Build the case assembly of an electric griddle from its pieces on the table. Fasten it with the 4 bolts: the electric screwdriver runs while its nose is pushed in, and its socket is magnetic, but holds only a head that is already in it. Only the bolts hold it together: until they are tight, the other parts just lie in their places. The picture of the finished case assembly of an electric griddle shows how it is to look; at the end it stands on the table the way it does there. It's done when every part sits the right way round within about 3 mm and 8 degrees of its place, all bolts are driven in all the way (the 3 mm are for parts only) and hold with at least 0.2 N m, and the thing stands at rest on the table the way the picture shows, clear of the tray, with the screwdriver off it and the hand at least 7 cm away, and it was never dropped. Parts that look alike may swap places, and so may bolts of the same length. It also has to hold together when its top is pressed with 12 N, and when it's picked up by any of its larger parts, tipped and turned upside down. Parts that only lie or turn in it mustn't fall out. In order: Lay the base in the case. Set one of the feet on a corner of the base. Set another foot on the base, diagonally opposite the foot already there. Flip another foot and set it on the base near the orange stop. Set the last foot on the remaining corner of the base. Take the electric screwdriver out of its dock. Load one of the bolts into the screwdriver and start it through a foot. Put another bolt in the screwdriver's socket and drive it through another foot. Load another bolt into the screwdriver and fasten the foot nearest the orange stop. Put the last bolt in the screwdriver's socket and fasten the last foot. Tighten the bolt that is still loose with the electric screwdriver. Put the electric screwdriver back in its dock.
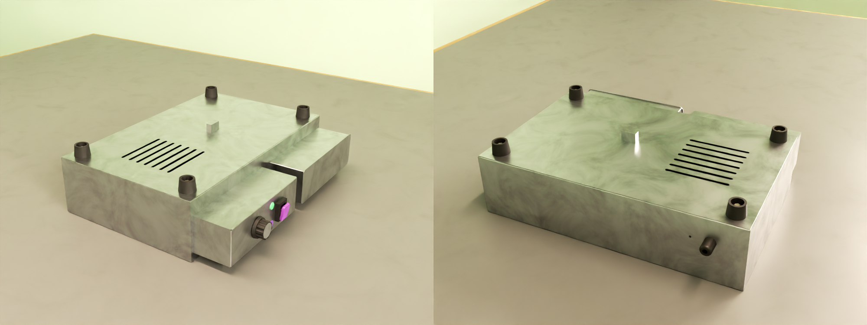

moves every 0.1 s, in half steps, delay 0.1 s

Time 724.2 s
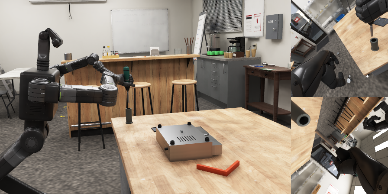C510 R486562751598509517482517597000t535563603i520535574m505534575r491530572l480528571e450566645 L438576795500600499401500483017t517476607i517431608m507456574r490460566l479461560e340546811

R502474498e470520515 L500472498e500464500
R504494499498500502500m499509476e478528513 L502490500500500502500
L503500497
L502498498
Rt498512492
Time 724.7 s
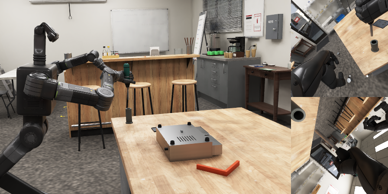C510 R487560751598509517482518597000t535563604i520535574m505534574r491530572l480528571e446571647 L438573795499600499402499483017t517476607i517431608m507456574r490460566l479461560e341542811

hold
hold
Ri500510477
hold
Rt498512492 B503494500
B509484501
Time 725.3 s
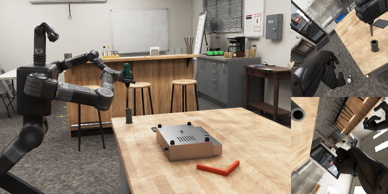C510 R487560751598509517482518597000t536563604i520535574m505534574r491530572l480528571e446571646 L438573795499600499402499483017t517476607i517431608m507456574r490460566l479461560e341542810

R500496492 B516472501
B522461501
B526452501
B529447502
Rt498512492 B530445502
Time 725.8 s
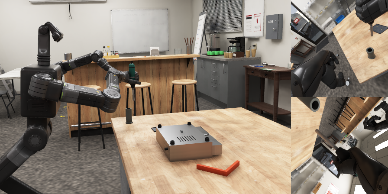C510 R500560734598509517482518597000t536563604i520535574m505534574r491530572l480528571e462571627 L451573778500600499402499482017t517476607i517431608m507456574r490460566l479461560e356543791

B529447502
B527451502
B523459502
B517468501
B511480501
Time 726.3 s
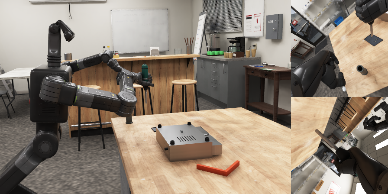C510 R519560711598509518481517597000t536563603i520535574m505534574r491530572l480528571e479571607 L470573755499600500402499482017t517476607i517431608m507456574r490460566l479461560e371542770

hold
hold
hold
hold
hold
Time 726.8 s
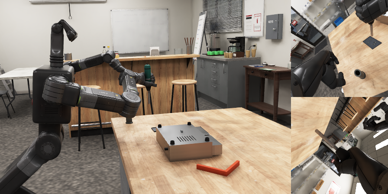C510 R519560711598509518480518596000t536563603i520535574m505534574r491530572l480528571e480571606 L470573755500600499402499481017t517476607i517431608m507456574r490460566l479461560e373542768

hold
Ri499510477
hold
hold
hold
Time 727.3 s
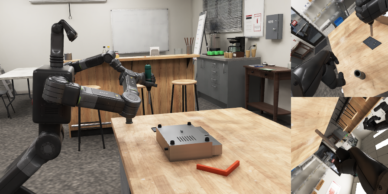C510 R520560710598509518481518596000t536563603i519535574m505534574r491530572l480528571e480571605 L471573754499600499402499481017t517476607i517431608m507456574r490460566l479461560e373542768

hold
hold
hold
Ri500510477
hold
hold
hold
hold
hold
Rt498512492
Rr498511474
hold
hold
hold
hold
hold
hold
hold
Rr499512474l498512473
hold
hold
hold
Rl497512474
hold
hold
hold
hold
hold
hold
Ri501510477
hold
hold
hold
hold
hold
hold
hold
Ri500510478
hold
hold
Rt497511492
hold
hold
hold
hold
hold
hold
Rt497510494
hold
hold
hold
hold
hold
Rt498510494
hold
Ri499510477
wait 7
Ri500510478
hold
hold
R499490494501502504500
R500482492503504505500e506482499
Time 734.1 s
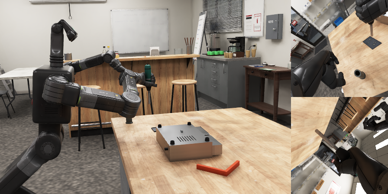C510 R520560710598509518481518597000t536564603i519534574m505534574r491530572l480528571e480571605 L471573754499600499402499481017t517476607i517431608m507456574r490460566l479461560e373542768

R501466484508506507500e513466493
R505452474512510510500e516452488
R507434466517514513500e519440484
R510422459520516516500e519426482 L499498496
R508416453522518518500e517414476 L506504491502504500500
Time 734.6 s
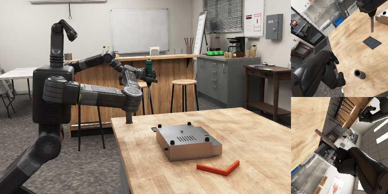C510 R522548703598516510489505599000t536564603i519534574m505534574r491530572l480528571e485559601 L471573754499600499402499481017t517476607i517431608m507456574r490460566l479461560e373542768

R508414451524520517500m498510476r499512474e513408475 L515510485502506498500t500497500i500503500
R506422450526522517500e508434480 L529520475502512498500t501495500i501505500
R506430450528522517500 L542526467503516495500i501505500
R505446448528520517500 L552534458505520495500i500505500
R505458446528520515500 L562542454505522495500t500498500i500504500
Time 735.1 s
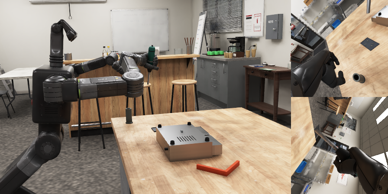C510 R524531691596528498507481598000t536564603i519534574m505533574r491530572l480528571e487546596 L479579748502600501400502493009t518471607i518436608m507456574r490460566l479461560e382550769

R502472444530522514500 L565546449503522495500t500498500
R501480447530522514500m499510476 L567546449503522495500t500497500
R499488447531520512500 L565546449503522497500t500501499
R497494446531520510500i501510477 L567546449502524498500t500499499i501504499m500500499r500500499l500499499
R494504444531520510500e502526481 L569548449500524500500t500496498i501506498m500500497r500500497l500500497
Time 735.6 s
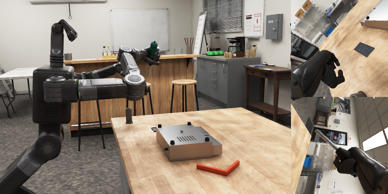C510 R524528677591540491527458587000t536564603i519534574m505533574r491529572l480528571e488551591 L497592736505600503401504513006t518469606i518440608m507456574r490460566l479461560e401564766

R491512447531520510500 L571548448500522500500t500494498i501506497m500500497
R491524447530520508500 L571548448500522502500t500499501i499497501m500500502r500500502l500500501
R489538449530518508500 L571548448500524502500i499495502m500500502r500500502l500500502
R490552453528516506500 L567546451498524502500m499500502r500500502
R490566455528516504500 L564544454499522504500t500501500
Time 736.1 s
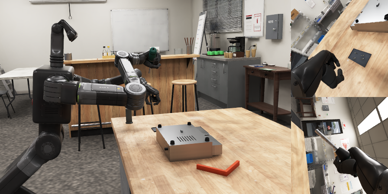C510 R522535665587547490541440569000t536564603i520534574m505533574r491529572l480528571e487562585 L513604725503600502405502531002t518466606i518440608m507456573r490460565l479461559e421575757

R489580457523514503500e485570466 L553536460499520504500m500500501
R487590458523512503500 L544528466498516502500
R488592464521512504500 L530518477498512500500
R487594470519510502500e473570467 L517512486500508500500
R490596471517510503500m500510476 L507504492
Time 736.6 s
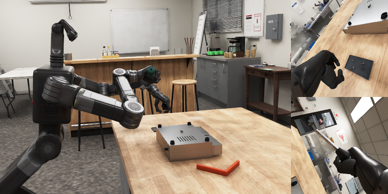C510 R520560655585551491549427548000t536564603i520534574m505533574r491529572l480528570e481581576 L525612717500600500411500545003t518466606i518439608m506456574r490460566l479461559e432578748

R490600471517508503500
R490598473516508501500e462560465
R489594476515508501500i500510478 L498496498500500500500
R491578477513508501500
R492566481511506502500m499510476e473532479
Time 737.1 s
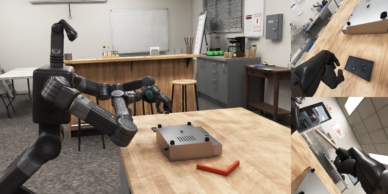C510 R518582649585553493551422535000t536564603i519534574m506533574r491529571l480528570e472596568 L525612716500600500411500546003t518466606i518439608m506456574r490460566l479461559e432578748

R495542487
R496524491502502502500
R499508494
hold
R498496498500500502500
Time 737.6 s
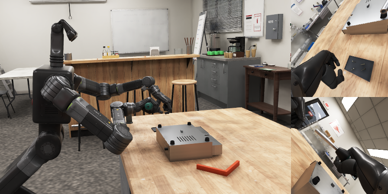C510 R517591647585553493552420531000t536564603i519534574m506533574r491529571l480528570e469598566 L525612716500600500411500546003t518466606i518439608m506456574r490460566l479461559e432578748

Rr498512474
hold
hold
hold
Rm499510477
hold
hold
hold
hold
hold
hold
hold
hold
hold
hold
Ri501510478
hold
hold
hold
hold
hold
Rt498510494
hold
Rr499513475
hold
Rl498513474
hold
hold
hold
Rl497513474
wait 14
Rr498512475
Rm499511478
hold
hold
hold
hold
hold
hold
hold
hold
hold
hold
Rl497512474
hold
Rm500511478
hold
hold
hold
hold
hold
Rl497513474
hold
hold
Rm499511478
hold
Rr499513475
hold
hold
hold
Rt497511493
L499502496497500503500i500501500
L496512493491500506500t500497499i500503499m500500499r500500499l500500499
L496526489484502514500t501495498i501505498m500500497r500500497l500500498
Rl498513474 L496540489477502519500t501494497i501505497m500500497l501500497
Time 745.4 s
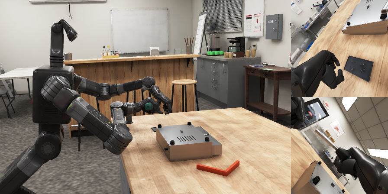C510 R517591647585553493552421531000t536563603i520534574m506533574r491529571l480527570e469599566 L525614716497600496411499546001t518465606i518441607m506457574r490460565l479461559e433579747

L497550486472502524500i501504498m500500497r500500497
L499554484471502525500t500497499m500500497r500500497l501499497
Rl497513474 L499550484476502521500i500502500m500500497r500500497
L497542488483502514500t499504503i499497503m500501503r500500502l500500502
R497496497 L494532493490502508500l500501503
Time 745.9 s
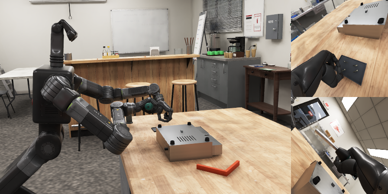C510 R517591647585553493552421531000t536564603i520534574m506533574r491529571l480527570e469599566 L524628711477593473413492549000t518460604i519445606m507457569r490460561l479460555e439583739

L495520497495500503500r500501503
L498510498m500499502r500500502l500500502
Lr500500502
L498498498
Ll500500501
